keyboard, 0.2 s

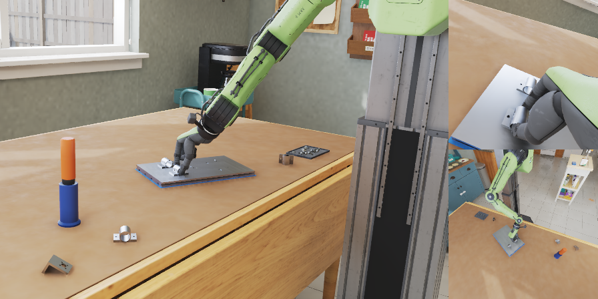R -101 436 1440, -24 97 -11, -49 -3 87, 5, tips 17 32 124, 16 59 126, 7 45 63, -10 43 56. Base. Camera 466, 1 25 97, 100 -5 0

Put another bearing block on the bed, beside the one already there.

> w2 x5
